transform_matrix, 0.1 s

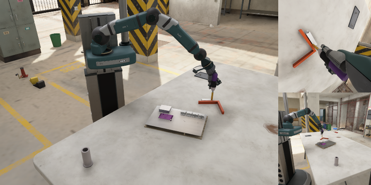R 405 658 143, 79 30 -54, -61 53 -59, 0, tips 71 93 77, 22 47 84, 5 40 72. Base. Camera 1520 -133 815, -85 21 -48, 26 96 -4
matrix: -0.112 -0.609 0.785 0.405 -0.790 0.534 0.301 0.658 -0.603 -0.586 -0.541 0.143; gripper: 0.000; thumb: 0.071 0.093 0.077; index: 0.022 0.047 0.084; middle: 0.005 0.040 0.072
base: 0.000 0.000 0.000

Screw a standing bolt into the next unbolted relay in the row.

matrix: -0.110 -0.610 0.784 0.405 -0.789 0.534 0.305 0.655 -0.605 -0.585 -0.540 0.143; thumb: 0.064 0.096 0.080; index: 0.022 0.045 0.078; middle: 0.005 0.042 0.066
